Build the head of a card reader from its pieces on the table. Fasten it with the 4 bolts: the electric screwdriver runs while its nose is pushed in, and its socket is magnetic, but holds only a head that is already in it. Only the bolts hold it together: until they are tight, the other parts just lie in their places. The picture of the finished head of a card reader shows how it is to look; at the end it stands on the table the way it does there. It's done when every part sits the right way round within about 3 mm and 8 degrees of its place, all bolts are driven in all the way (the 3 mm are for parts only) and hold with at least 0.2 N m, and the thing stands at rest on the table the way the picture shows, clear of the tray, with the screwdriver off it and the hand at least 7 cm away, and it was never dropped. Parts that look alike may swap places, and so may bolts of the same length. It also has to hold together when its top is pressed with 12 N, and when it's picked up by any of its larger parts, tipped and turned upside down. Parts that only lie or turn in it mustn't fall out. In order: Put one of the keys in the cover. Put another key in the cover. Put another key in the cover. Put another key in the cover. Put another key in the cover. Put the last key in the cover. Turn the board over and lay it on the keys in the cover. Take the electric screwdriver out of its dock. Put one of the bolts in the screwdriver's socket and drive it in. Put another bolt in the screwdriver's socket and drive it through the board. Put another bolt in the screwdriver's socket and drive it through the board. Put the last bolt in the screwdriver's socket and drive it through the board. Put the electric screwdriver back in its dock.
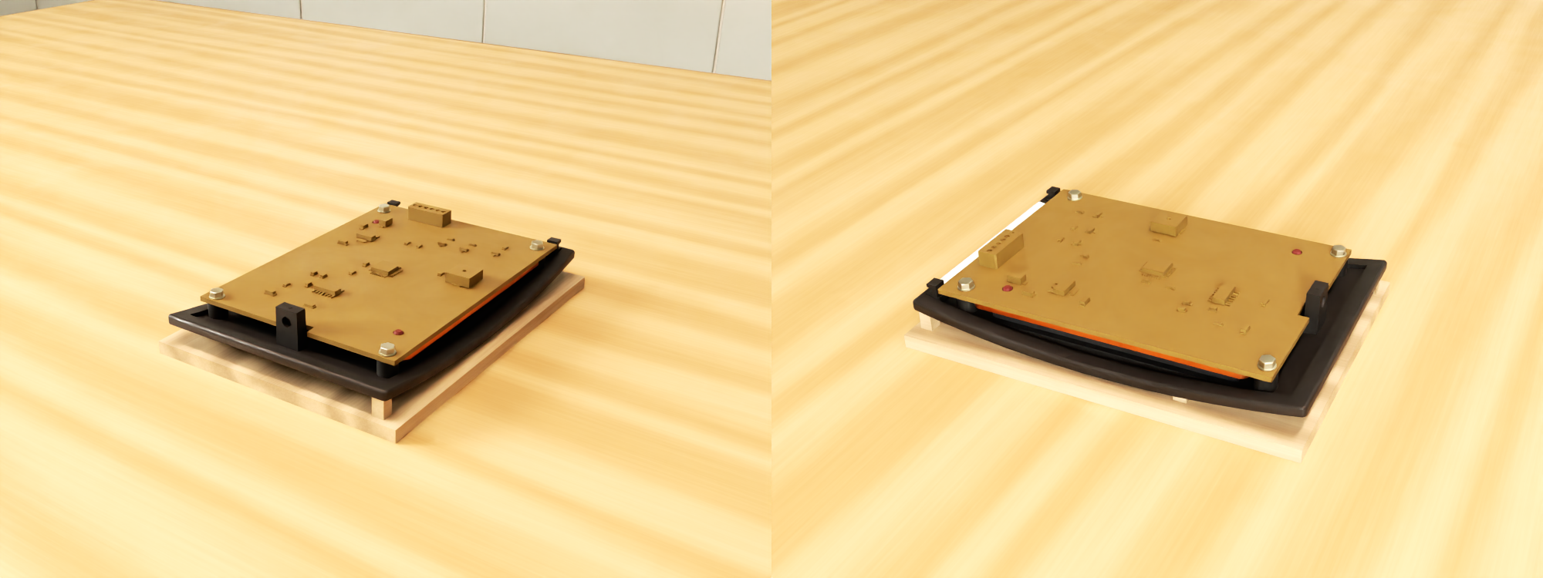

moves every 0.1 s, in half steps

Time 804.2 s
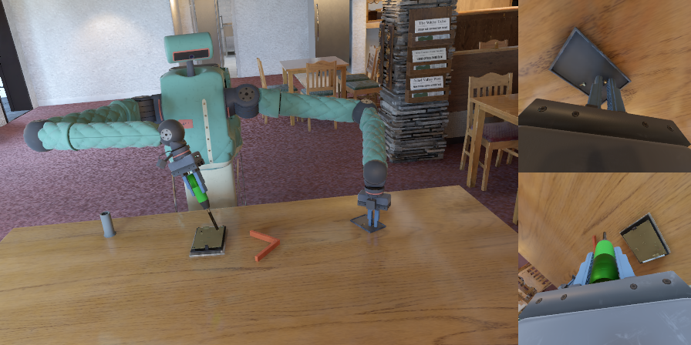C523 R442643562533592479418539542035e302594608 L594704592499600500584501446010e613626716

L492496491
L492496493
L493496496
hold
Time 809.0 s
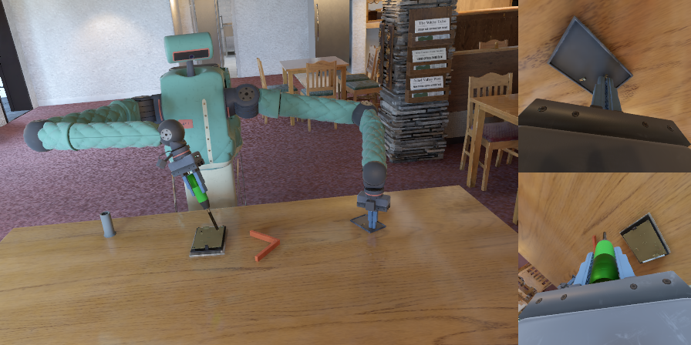C523 R442643562533592479418539542035e302594608 L593704590499600499584501446002e613628714

hold
L499498502500500500497
hold
hold
L497498503500500500505
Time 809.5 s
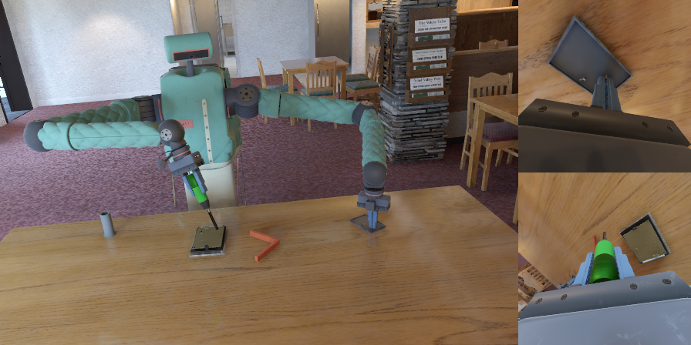C523 R442643562533592479418539542035e302594608 L593704590499600500584501446001e613628714

hold
hold
L499498502
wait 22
L498492501
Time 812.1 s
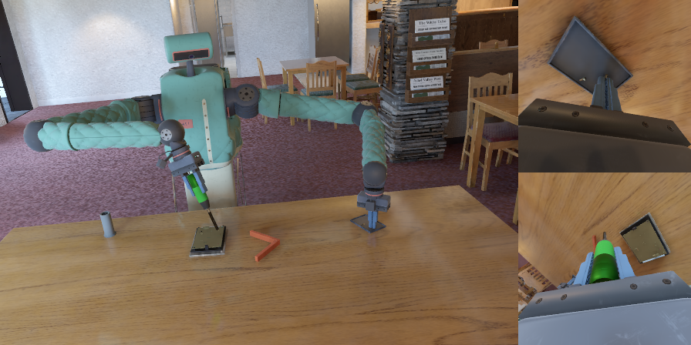C523 R442643562533592479418539542035e302594608 L593704590499600500584501446002e613628714

L496484501
L482472497501494502500
L464460489505486506500
L441456480507478511500
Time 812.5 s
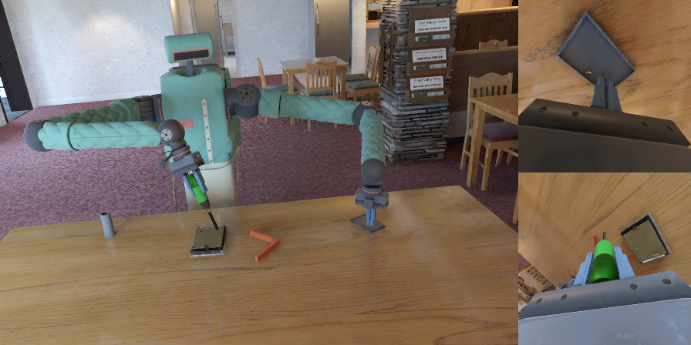C523 R442643562533592479418539542035e302594608 L589700588497600501587503450002e612628712

L421460472511470514500
L407470468514466515500e476540426
L404476465516466515500
L402480465516466515500
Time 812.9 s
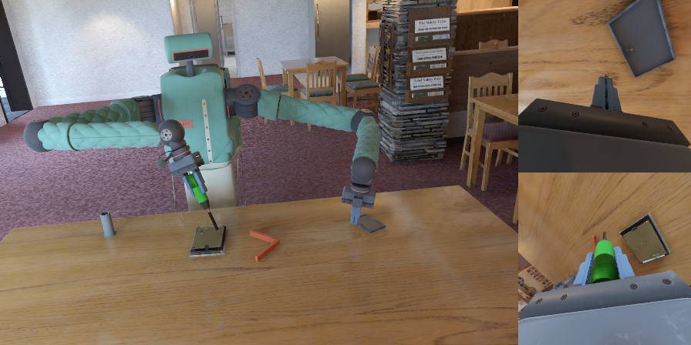C523 R442644562533592479418539542035e302594608 L574694583487599508594515470002e609635700

L401482467517466513500
L403482469517468511500
L402484471519468512500
L403484469521468513500
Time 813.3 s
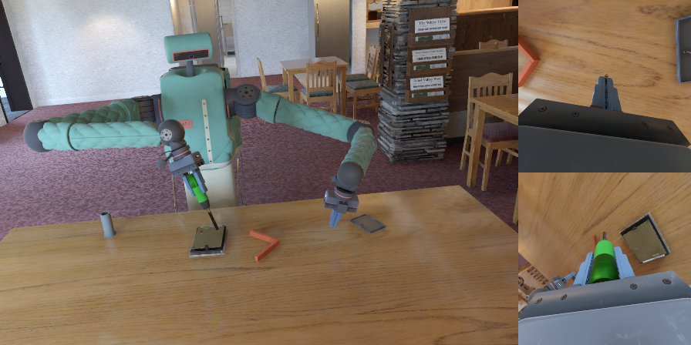C523 R442643562533592479418539542035e302594608 L553691575474595516596526497002e602643686

L400486464521468513500e454536422
L401488467522468511500
L399488468522468509500
L400486470525470507500
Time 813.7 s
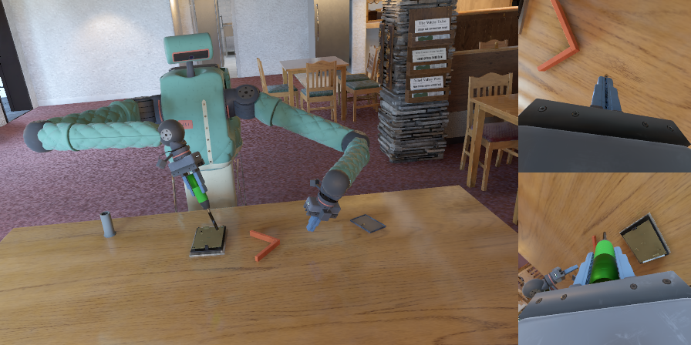C523 R442643562533592479418539542035e302594608 L529688566460588524590533528002e593649672

L402486471525470507500
L399488468527470508500
L399488468527472508500
L396488469529472507500e434524433
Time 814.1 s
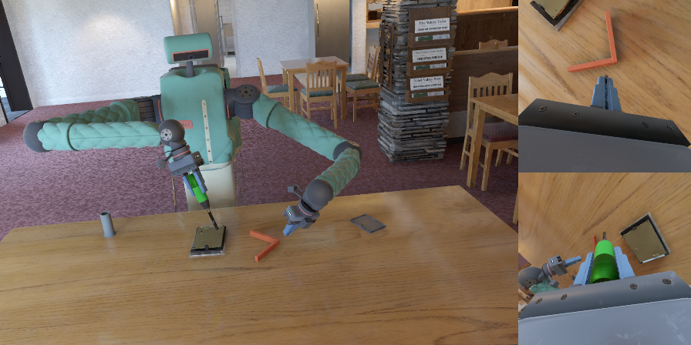C523 R442643562533592479418539542035e302594608 L508686559449580532579529553002e582655659

L398490472529472507500
L395490473529474507500
L397492474530474505500
L400494472530476503500
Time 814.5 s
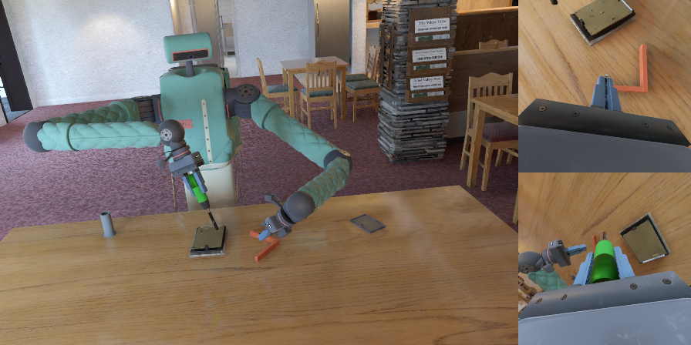C523 R442644562533592479418539542035e302594607 L486685553439570538566517573002e570660648

L400496472532478503500e426520440
L408498481526482504500
L419498493520486502500
L435496510512490501500
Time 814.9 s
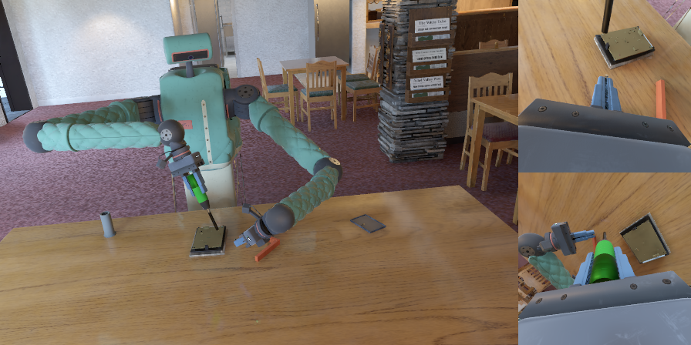C523 R442644562533592479418539542035e302594607 L468685548433561543556504583002e558664639

L447496524
L461496526
L474496517
L487496509
